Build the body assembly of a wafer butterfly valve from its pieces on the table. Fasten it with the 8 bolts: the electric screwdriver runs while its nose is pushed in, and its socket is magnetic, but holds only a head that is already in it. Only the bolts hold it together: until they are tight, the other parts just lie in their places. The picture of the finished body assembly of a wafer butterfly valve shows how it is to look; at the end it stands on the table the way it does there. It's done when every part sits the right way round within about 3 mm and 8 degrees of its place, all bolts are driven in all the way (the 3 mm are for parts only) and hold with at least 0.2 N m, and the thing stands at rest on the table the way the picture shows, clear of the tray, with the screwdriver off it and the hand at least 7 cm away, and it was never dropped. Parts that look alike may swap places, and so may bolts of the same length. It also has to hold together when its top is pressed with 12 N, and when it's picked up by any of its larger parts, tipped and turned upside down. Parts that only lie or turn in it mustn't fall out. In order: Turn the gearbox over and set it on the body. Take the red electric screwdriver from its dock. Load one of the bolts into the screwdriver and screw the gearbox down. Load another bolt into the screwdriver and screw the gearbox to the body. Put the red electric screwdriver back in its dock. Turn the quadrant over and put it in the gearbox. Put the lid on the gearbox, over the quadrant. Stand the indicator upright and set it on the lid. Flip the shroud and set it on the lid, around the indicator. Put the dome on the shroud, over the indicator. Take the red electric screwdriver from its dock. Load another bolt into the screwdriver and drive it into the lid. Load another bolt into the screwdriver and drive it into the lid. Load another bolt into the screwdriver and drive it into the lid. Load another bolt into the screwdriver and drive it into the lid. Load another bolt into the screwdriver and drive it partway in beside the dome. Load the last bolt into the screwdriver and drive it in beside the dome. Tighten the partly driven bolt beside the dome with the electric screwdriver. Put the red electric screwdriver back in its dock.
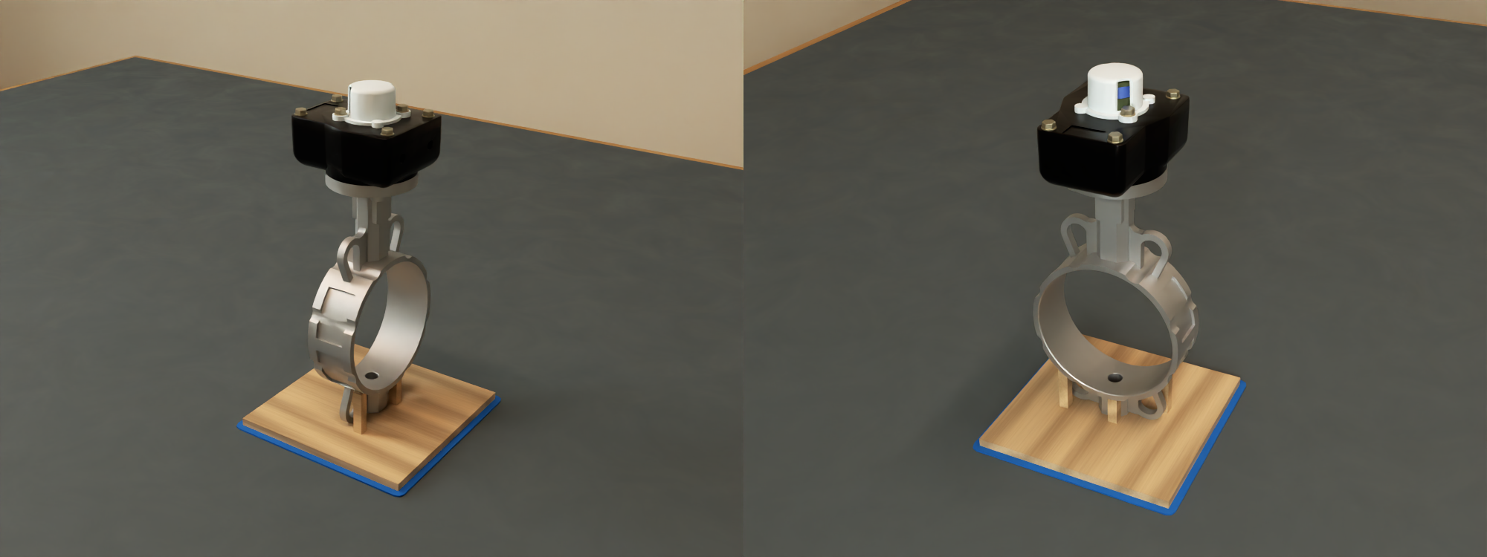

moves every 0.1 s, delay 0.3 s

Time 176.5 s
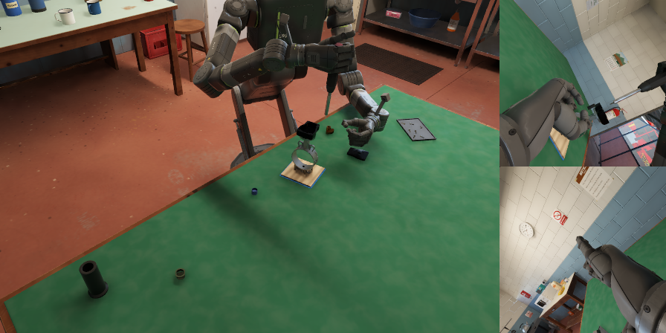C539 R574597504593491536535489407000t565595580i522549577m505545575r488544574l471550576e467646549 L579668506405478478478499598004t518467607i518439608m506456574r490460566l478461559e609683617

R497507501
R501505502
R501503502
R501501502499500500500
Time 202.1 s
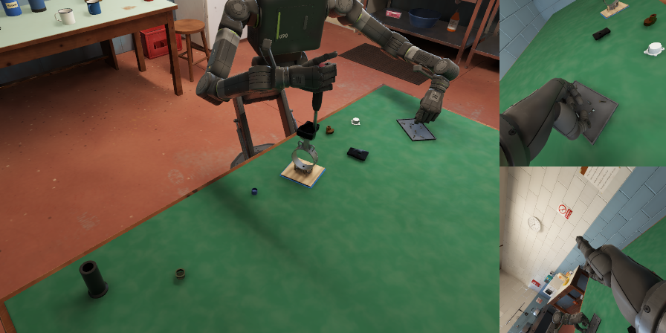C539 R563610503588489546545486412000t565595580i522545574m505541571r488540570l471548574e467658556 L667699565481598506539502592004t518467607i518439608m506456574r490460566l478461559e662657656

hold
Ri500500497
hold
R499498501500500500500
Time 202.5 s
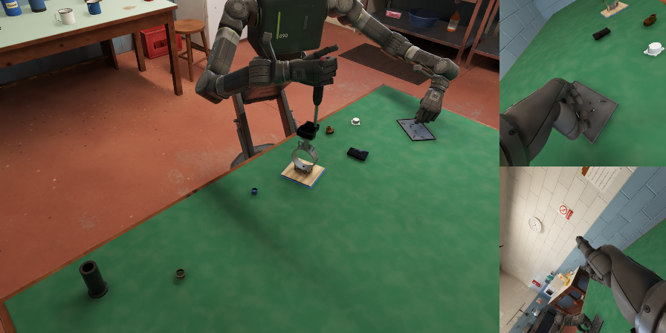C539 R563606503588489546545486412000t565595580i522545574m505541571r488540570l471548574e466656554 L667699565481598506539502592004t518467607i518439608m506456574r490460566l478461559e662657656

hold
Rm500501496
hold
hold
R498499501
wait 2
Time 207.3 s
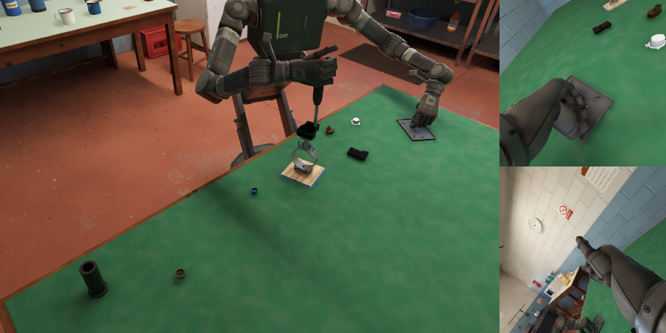C539 R563606503588489546545487412000t565595580i522545574m505541570r488539570l471548574e466656554 L666705567481598505535502594004t518466606i518439608m506456574r490460566l478461559e661659659

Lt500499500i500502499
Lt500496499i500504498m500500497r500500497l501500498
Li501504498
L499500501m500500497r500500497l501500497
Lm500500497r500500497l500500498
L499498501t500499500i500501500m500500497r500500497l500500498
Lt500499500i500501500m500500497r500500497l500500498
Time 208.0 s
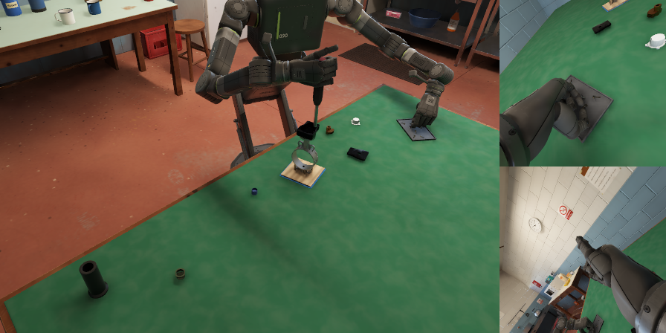C539 R563606503588489546545487412000t565595580i522545574m505541570r488539570l471548574e466656554 L666705567481598505535502594000t518463605i519443607m506456572r490460564l479461558e661659659

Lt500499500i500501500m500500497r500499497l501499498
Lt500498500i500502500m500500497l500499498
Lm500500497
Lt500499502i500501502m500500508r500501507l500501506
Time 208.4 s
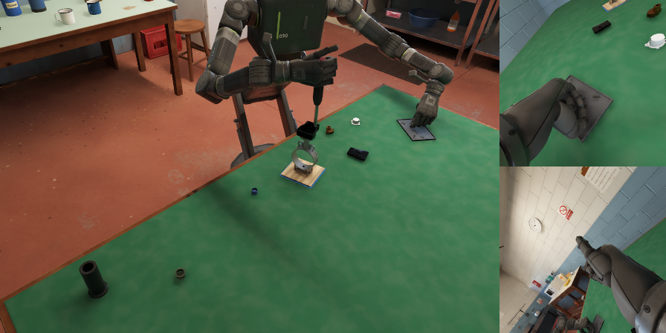C539 R563606503588489546545487412000t565595580i522545574m505541570r488539570l471548574e466656554 L666706567481598505535502594000t518462605i519445606m507456568r490460560l479461555e661659659

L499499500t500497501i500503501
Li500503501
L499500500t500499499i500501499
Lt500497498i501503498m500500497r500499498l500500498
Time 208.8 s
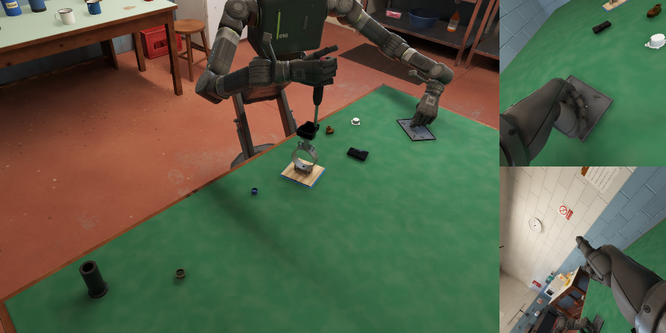C539 R563606503588489546545487412000t565595580i522545574m505541570r488539570l471548574e466656554 L666705567481598505535502594000t518460606i519446607m507457567r490460560l479460554e661659659

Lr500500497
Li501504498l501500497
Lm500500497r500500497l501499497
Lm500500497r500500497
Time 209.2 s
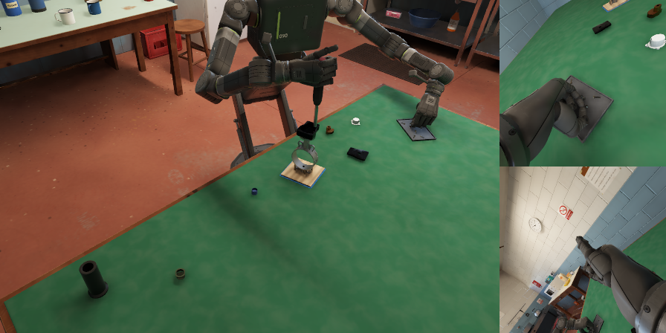C539 R563606503588489546545487412000t565595580i522545574m505541570r488539570l471548574e466656554 L666705567481598505535502594000t518460606i519447608m507456574r490460565l479461559e661659659

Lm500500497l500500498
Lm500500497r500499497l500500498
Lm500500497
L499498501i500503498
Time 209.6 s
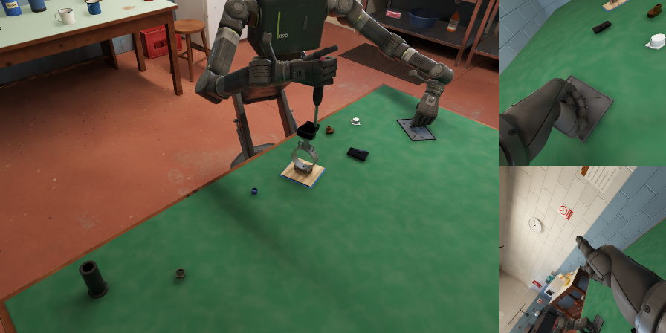C539 R563606503588489546545487412000t565595580i522545574m505541570r488539570l471548574e466656554 L666705567481598505535502594000t518460606i519447608m507456569r490460561l479460555e661659659

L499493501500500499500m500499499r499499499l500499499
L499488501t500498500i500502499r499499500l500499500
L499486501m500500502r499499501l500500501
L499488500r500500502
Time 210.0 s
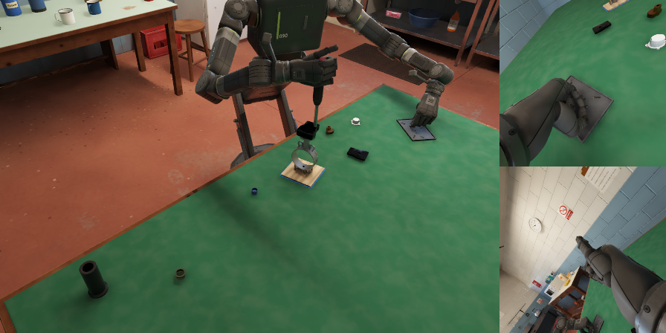C539 R563606503588489546545487412000t565595580i522545574m505541570r488539570l471548574e466656554 L666705567481598505535502594000t518460606i519447608m507456565r491459558l479460553e661659659

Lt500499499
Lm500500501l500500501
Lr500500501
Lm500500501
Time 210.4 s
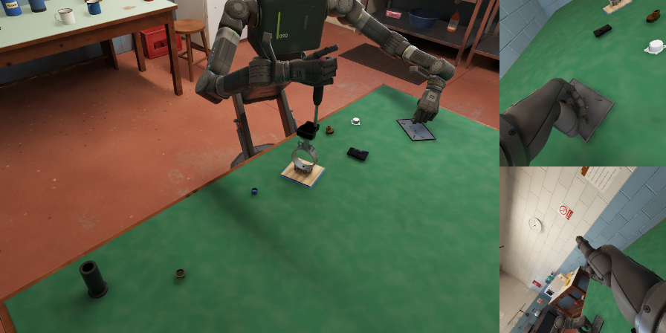C539 R563606503588489546545487412000t565595580i522545574m505541570r488539570l471548574e466656554 L666701567482598505535502594000t518459606i519447608m507456567r490459560l479460554e662658659

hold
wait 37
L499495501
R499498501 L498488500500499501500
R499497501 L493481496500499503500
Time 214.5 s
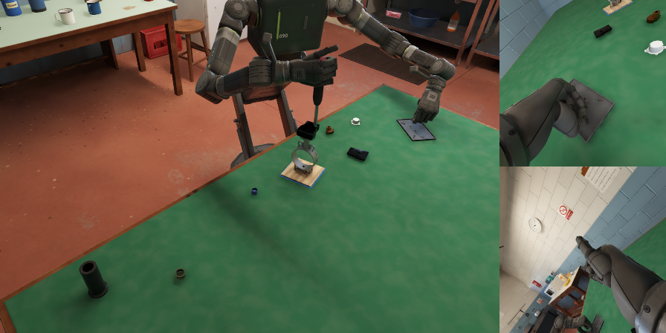C539 R563606503588489546545487412000t565595580i522545574m505541570r488539570l471548574e466656554 L666701567482598505535502594000t518460606i519447608m507456568r490459561l478460555e662658659

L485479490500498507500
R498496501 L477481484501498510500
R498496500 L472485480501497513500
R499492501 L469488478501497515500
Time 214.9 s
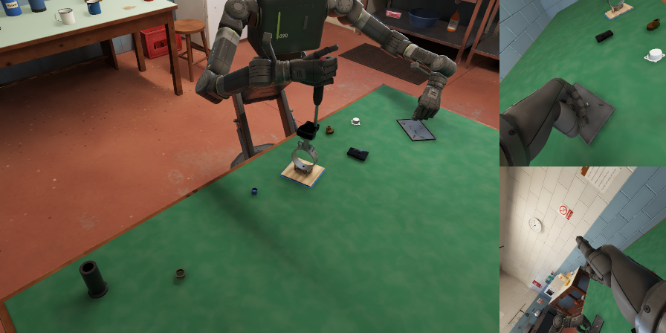C539 R563606503588489546545487412000t565595580i522545574m505541570r488539570l471548574e466656554 L665697566480598505534502594000t518460606i519447608m507456568r490459561l478460555e662657659

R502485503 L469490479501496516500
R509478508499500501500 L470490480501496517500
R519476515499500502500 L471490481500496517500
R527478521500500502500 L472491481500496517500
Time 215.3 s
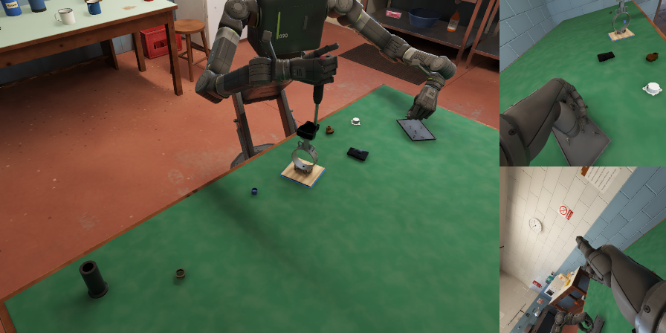C539 R563604503588489546545487412000t565595580i522545574m505541570r488539570l471548574e466655554 L653691557461592505529507595000t518460606i519447608m507456568r490459561l478460555e660659652

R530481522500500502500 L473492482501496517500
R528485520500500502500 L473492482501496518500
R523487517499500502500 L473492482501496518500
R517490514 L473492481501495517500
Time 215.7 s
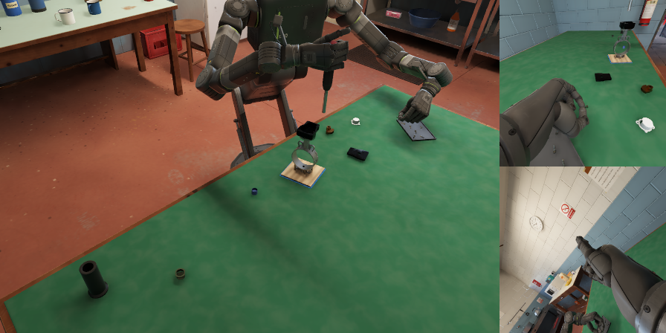C539 R571595509588490546545487412000t565595580i522545574m505541570r488539570l471548574e468650550 L641687549440580503521513597000t518460606i519447608m507456568r490459561l478460555e656664644

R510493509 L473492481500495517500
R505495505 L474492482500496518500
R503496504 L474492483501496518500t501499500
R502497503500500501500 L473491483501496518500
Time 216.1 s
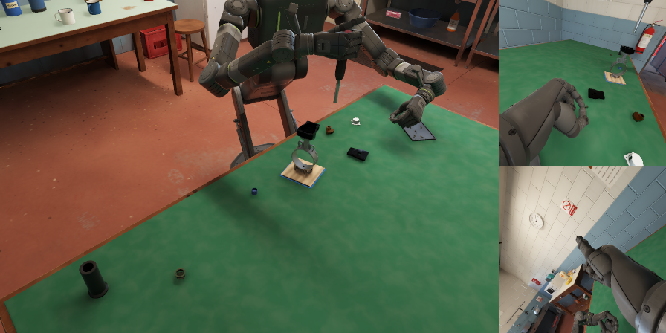C539 R580591516588492547546488412000t565595580i522545574m505541570r488539570l471548574e472645547 L629683541422563500512515598000t518460606i519447608m507456568r490459561l478460555e650669638

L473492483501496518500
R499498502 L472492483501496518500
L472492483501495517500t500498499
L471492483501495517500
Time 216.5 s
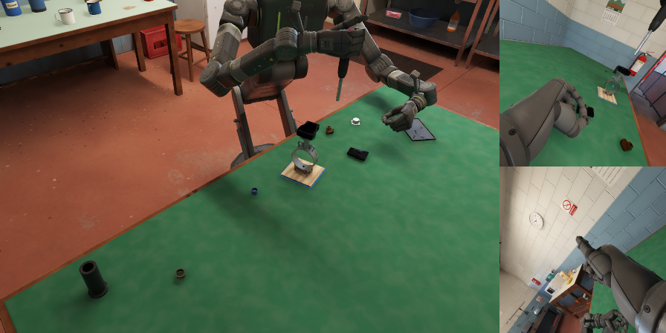C539 R582590517588492547546488412000t565595580i522545574m505541570r488539570l471548574e473644547 L620680534410544496504516599000t518460606i519447608m507456568r490459561l478460555e643674633

L471493482501496517500
L471493481501496518500
L471492481501496517500e474508488
Re498497499 L470492481501496517500
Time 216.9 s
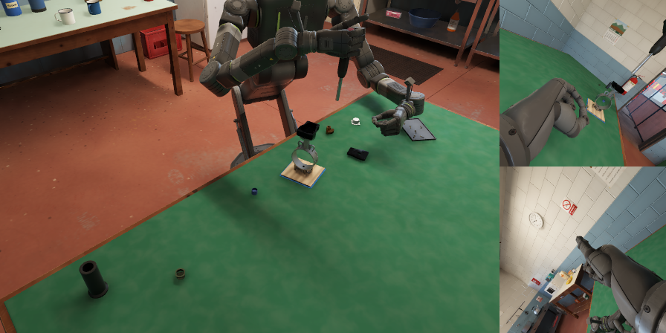C539 R582590517588492547546488412000t565595580i522545574m505541570r488539570l471548574e472644547 L607676525402518490493514599000t518460606i519447608m507456568r490459561l478460555e633679629

L469492481500496516500
L468492481500496515500
L469492482501496513500
L474492484501497511500
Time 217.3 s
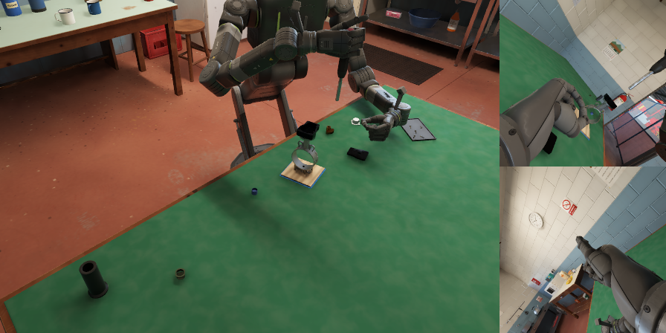C539 R582591517588492547546488412000t565595580i522545574m505541570r488539570l471548574e472644547 L595672517401494485485511598000t518460606i519447608m507456568r490459561l478460555e622682624

L478493486501498509500
L483494489500498507500
L488496493500499504500
L494497497500499502500
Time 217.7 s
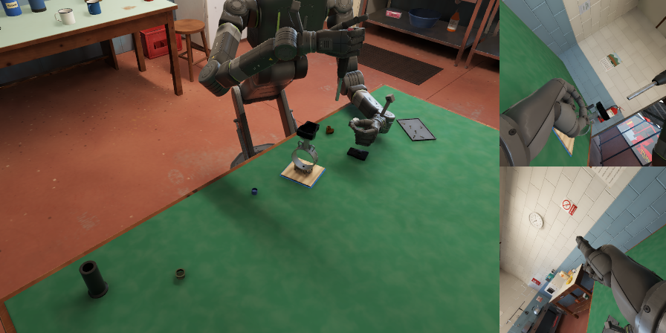C539 R582590517588492547546488412000t565595580i522545574m505541570r488539570l471548574e472643547 L584669509405477481479507597000t518460606i519447608m507456568r490459561l478460555e610684619

L496497498500499501500
hold
L498498500500500501500
hold
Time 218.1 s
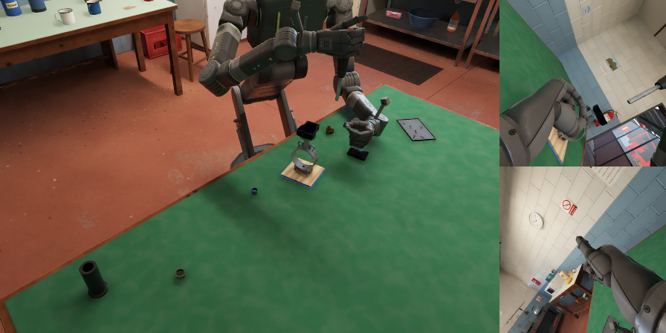C539 R582590517588492547546488412000t565595580i522545574m505541570r488539570l471548574e472643546 L579668506406472479477505597000t518460606i519447608m507456568r490459561l478460555e605683616

hold
hold
hold
hold
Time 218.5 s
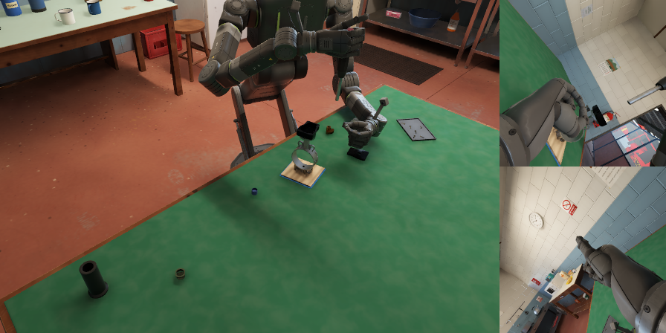C539 R582590517588492547546488412000t565595580i522545574m505541570r488539570l471548574e472643547 L579667505407471479477505597000t518460606i519447608m507456568r490459561l478460555e604683616

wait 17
Li501503498
hold
hold
hold
hold
hold
hold
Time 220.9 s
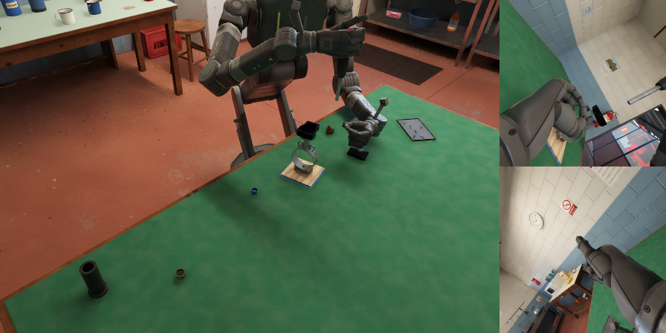C539 R582590517588492547546488412000t565595580i522545574m505541570r488539570l471548574e472643547 L579667505407471479477505597000t518460606i519447608m507456568r490459561l478460555e604683616

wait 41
Li500502499
hold
hold
hold
hold
hold
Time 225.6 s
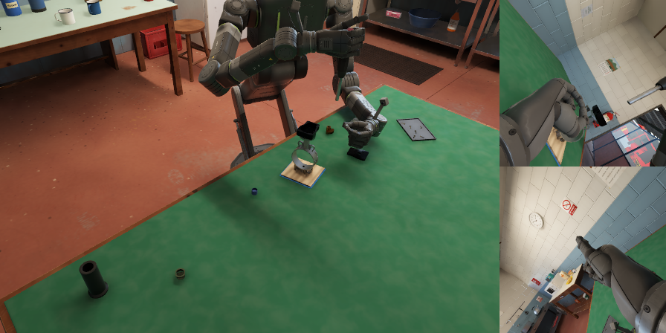C539 R582590517588492547546488412000t565595580i522545574m505541570r488539570l471548574e472643547 L579667505407471479477505597000t518460606i519447608m507456568r490459561l478460555e604683616

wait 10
R503500501
R509504500
R516510499499499502500
R522516498499498502500
R524521499499497502500
R521526500499497502500
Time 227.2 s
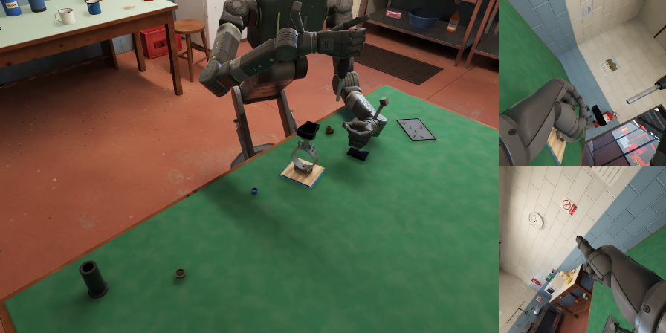C539 R583591516588492547546488412000t565595580i522545574m505541570r488539570l471548574e473644546 L579667505407471479477505597000t518460606i519447608m507456568r490459561l478460555e604683616

R515527501499497502500
R508525501
R503520501
R501513501
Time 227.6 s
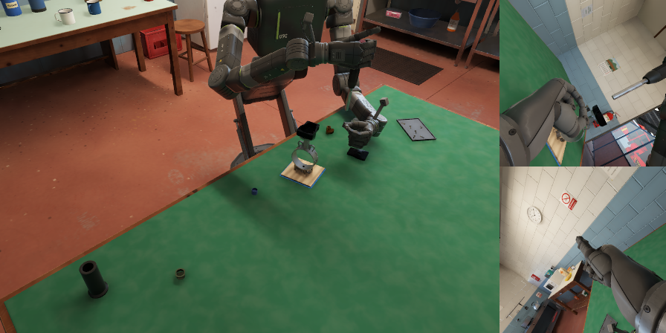C539 R592600515587494550549488414000t565595580i522545574m505541570r488539570l471548574e481648547 L579668505407471479477505597000t518460606i519447608m507456568r490459561l478460555e604683616

R500507501
R500504501
R500502502
R500500502
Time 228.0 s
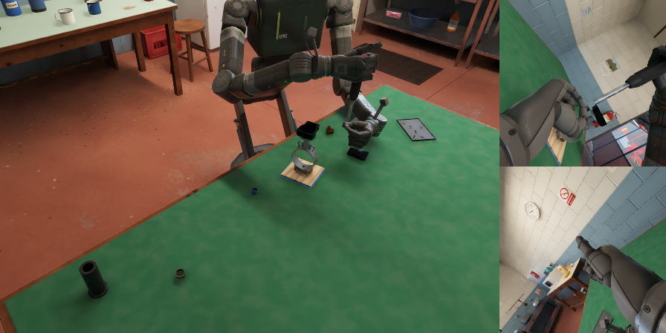C539 R594609515586495551550489414000t565595580i522545574m505541570r488539570l471548574e483653550 L579667505407471479477505597000t518460606i519447608m507456568r490459561l478460555e604683616

hold
hold
R500498501
hold
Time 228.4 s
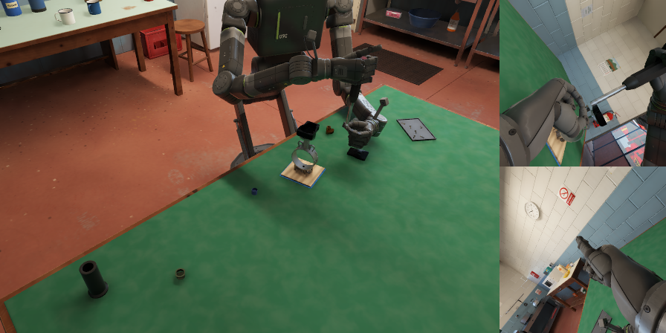C539 R594611515586495551550489414000t565595580i522545574m505541570r488539570l471548574e483654550 L579667505407471479477505597000t518460606i519447608m507456568r490459561l478460555e604683616

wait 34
R499500502
R499501502
R500502501
R500501501
R500501501
R500500501
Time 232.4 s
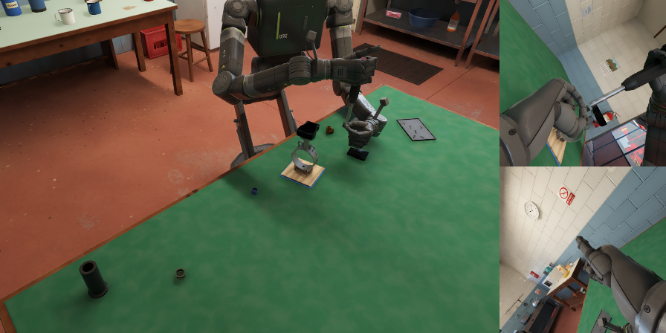C539 R594611516586495551550489414000t565595580i522545574m505541570r488539570l471548574e483654550 L579667505407471479477505597000t518460606i519447608m507456568r490459561l478460555e604683616

hold
R501499502
hold
R500499503
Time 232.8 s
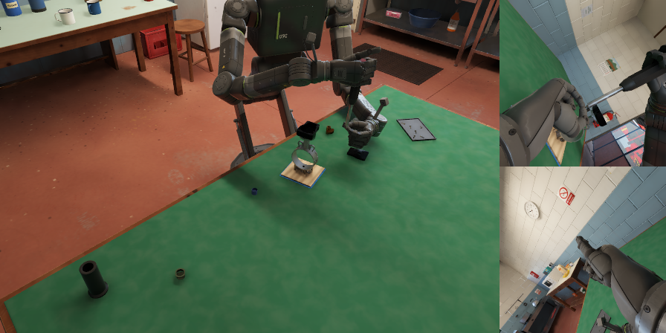C539 R594612515586495551550489414000t565595580i522545574m505541570r488539570l471548574e483655551 L579667505407471479477505597000t518460606i519447608m507456568r490459561l478460555e604683616

Rr500501497
R499499501
hold
hold
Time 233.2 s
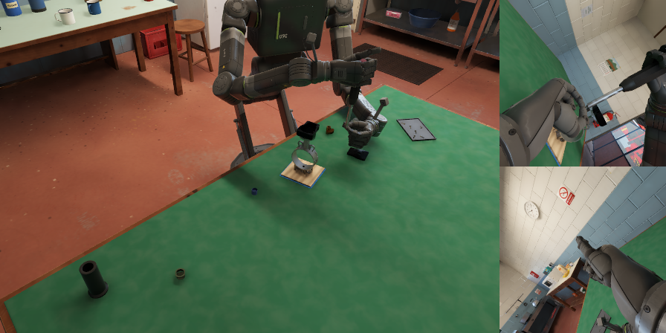C539 R594613516586495551550489414000t565595580i522545574m505541570r488539570l471548574e483655551 L579667505407471479477505597000t518460606i519447608m507456568r490459561l478460555e604683616

R500498500
R500499501
hold
R500500502
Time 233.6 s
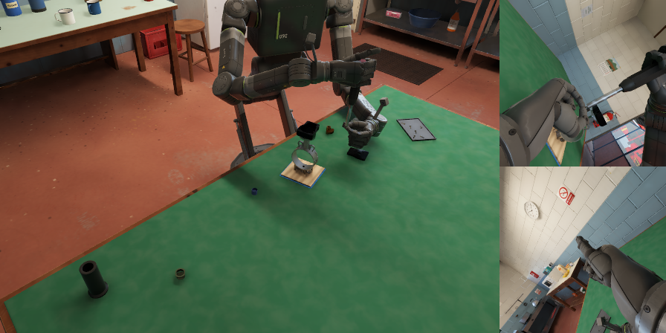C539 R594613515586495551550489414000t565595580i522545574m505541570r488539570l471548574e483655551 L579667505407471479477505597000t518460606i519447608m507456568r490459561l478460555e604683616

hold
hold
hold
R501497502
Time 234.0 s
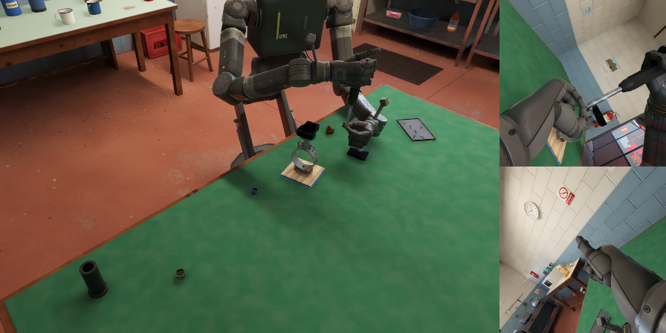C539 R593613515586495551550489414000t565595580i522545574m505541570r488539570l471548574e483655551 L579668505407471479477505597000t518460606i519447608m507456568r490459561l478460555e604683616

R501494502
R500491502
R500490501
hold
hold
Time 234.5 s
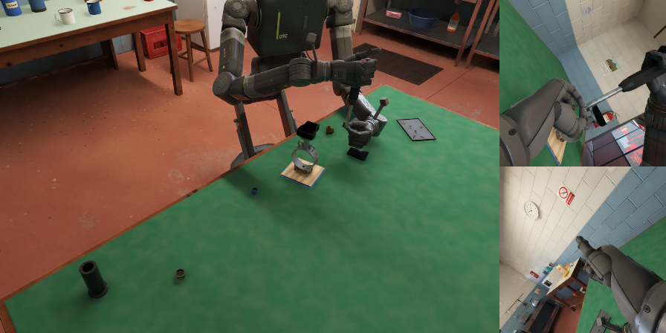C539 R594612516586495551550489414000t565595580i522545574m505541570r488539570l471548574e483655551 L579667505407471479477505597000t518460606i519447608m507456568r490459561l478460555e604683616

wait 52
Lt500500499i500500499m500500501r500500501l501501501
Lt499503500i499496500m499500502r500500502l500500502
Lt500507501i499492501r500500503l500500502
Lt500507501i499492501m500500502l500500502
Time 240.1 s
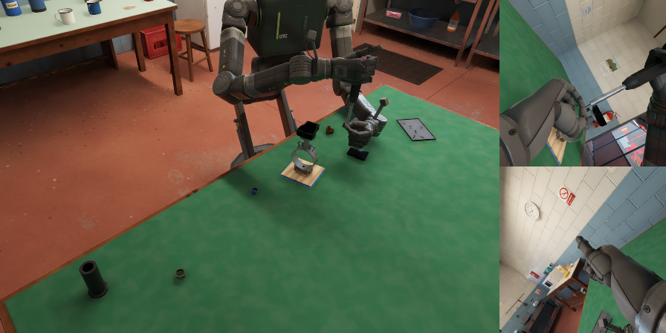C539 R594611515586495551550489414000t565595580i522545574m505541570r488539570l471548574e483654550 L579667505407471479477505597000t518459606i519448607m507456568r490459561l478460555e604683616

Lm500500502r500500502l500500502
Lm500500502r500500502
Lm500500502l500500501
Lm500500502r500501501
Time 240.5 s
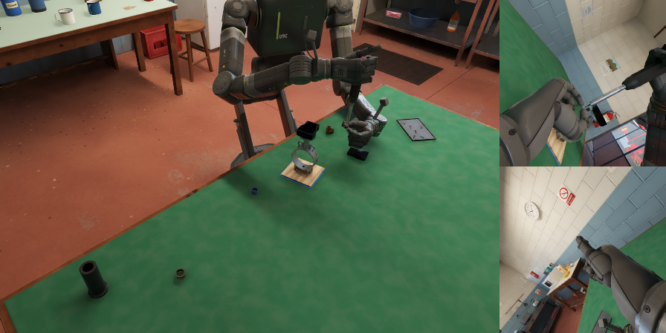C539 R594611515586495551550489414000t565595580i522545574m505541570r488539570l471548574e483654550 L579667505407471479477505597002t518465607i518440608m506456570r490459564l478460557e604683616

R500492502 Lm500500502r500501501l501501501
R500483501 Lm500500502
R493474499e494483492
R483469495
R468471491500502500500
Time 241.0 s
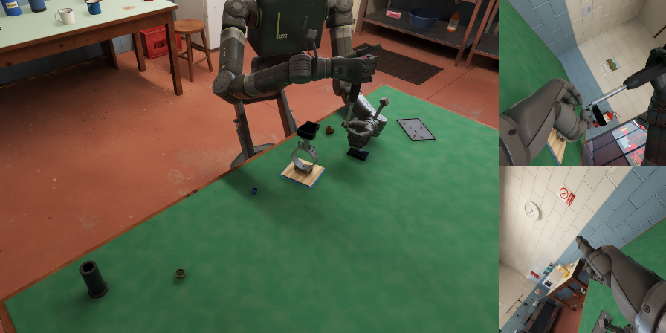C539 R594610515586495551550489414000t565595580i522545574m505541570r488539570l471548574e483654550 L579667505407471479477505597004t518467607i518439608m506456573r490459566l478460559e604683616

R456479487500502499500
R449489484500502499500
R447494483500502499500
R450497485499502499500
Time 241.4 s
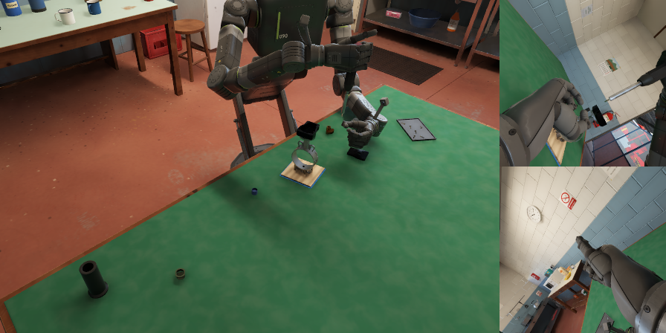C539 R585598512587495550549489413000t565595580i522545574m505541570r488539570l471548574e479647547 L579667505407471479477505597004t518467607i518439608m506456574r490460566l479461559e604683616

R455500487499502499500
R464504489500501499500e483506509
R472509491500501499500
R484511496
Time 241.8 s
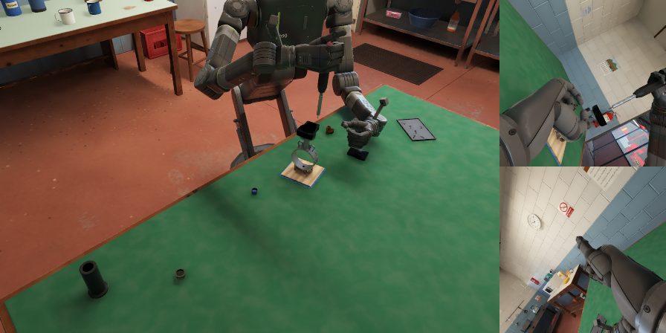C539 R564597505588493547546488412000t565595580i522545574m505540570r488539570l471547574e467649550 L579668505407471479477505597004t518467607i518439608m506456574r490460566l479461559e604683616

R494509499
R500506502i500500497
R501504502
R501502502 L501499502
